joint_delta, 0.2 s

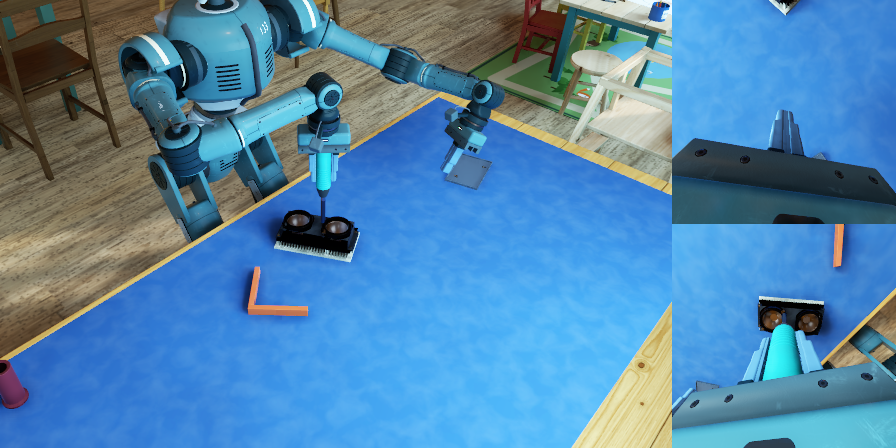R joints 88 25 -79 98 -90 101 -63, 444 -65 228, 0 -1 -100, -68 -73 0, 34. L joints 60 37 -42 59 84 -102 73, 548 283 124, -13 -47 -88, -87 48 -13, 0. Torso joints 369. Base. Camera 1230 -883 1056, -51 56 -65, 73 68 2

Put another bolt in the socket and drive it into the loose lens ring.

R501500501500501501500466 L533511477439446504411500 B500500500
